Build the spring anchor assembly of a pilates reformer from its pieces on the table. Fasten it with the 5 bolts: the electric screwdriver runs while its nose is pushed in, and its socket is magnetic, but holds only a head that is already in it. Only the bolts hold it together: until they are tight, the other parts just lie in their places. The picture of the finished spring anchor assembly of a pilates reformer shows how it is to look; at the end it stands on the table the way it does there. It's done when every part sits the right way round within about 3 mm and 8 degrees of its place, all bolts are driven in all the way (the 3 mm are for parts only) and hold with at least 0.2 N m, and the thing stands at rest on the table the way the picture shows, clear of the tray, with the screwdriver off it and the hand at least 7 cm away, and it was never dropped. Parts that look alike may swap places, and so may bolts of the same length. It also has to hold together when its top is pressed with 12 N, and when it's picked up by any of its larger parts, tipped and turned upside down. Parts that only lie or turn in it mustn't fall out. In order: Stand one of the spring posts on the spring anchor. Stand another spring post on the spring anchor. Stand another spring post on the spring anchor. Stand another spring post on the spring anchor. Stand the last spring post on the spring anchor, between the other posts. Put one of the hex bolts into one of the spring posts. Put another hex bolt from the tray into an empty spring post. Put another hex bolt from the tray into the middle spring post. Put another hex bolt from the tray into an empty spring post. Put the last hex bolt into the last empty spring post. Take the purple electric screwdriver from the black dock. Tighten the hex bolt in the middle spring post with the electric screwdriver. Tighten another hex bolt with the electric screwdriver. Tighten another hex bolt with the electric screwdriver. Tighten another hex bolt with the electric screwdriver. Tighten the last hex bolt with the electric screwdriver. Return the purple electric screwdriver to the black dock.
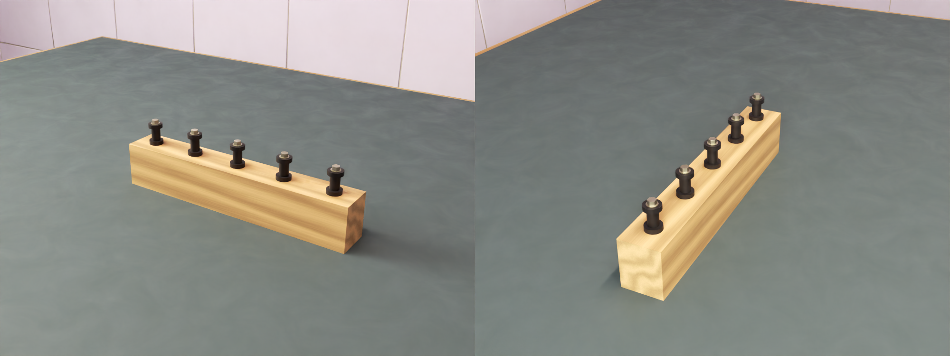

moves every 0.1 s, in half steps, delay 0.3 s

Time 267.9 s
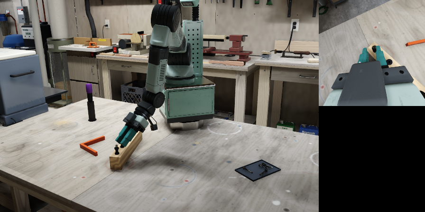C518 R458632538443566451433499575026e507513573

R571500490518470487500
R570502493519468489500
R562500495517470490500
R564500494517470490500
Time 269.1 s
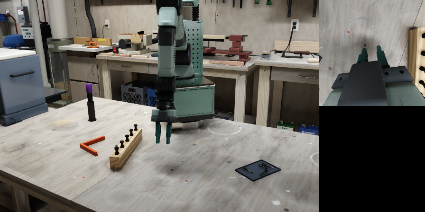C518 R501631532493593464401499516030e511500582

R560502492519468500500
R557500494517470501500
R556500496518468503500
R553502496518468506500
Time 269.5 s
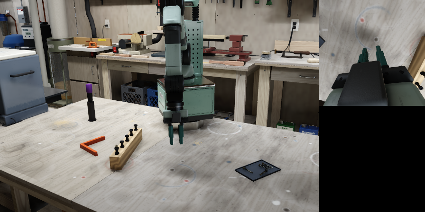C518 R515631531501597477400499491027e514501581

R552504494518468506500
R552504497516468507500
R550502498516468507500
R548502499514468508500
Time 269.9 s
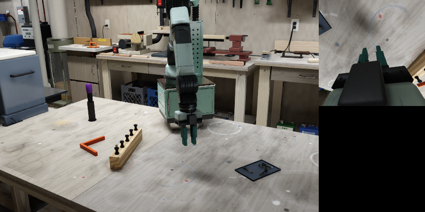C518 R527632530502600491406499467027e520503578

R546500495514468508500
R546502495512468509500
R549504496512468512500
R550504498512466512500
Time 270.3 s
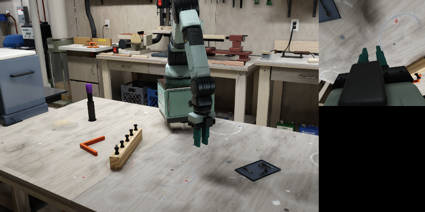C518 R538632530497600503417499445027e527508575

R545500496512466512500
R545500496510468513500
R545500496507468512500
R542502496507466512500
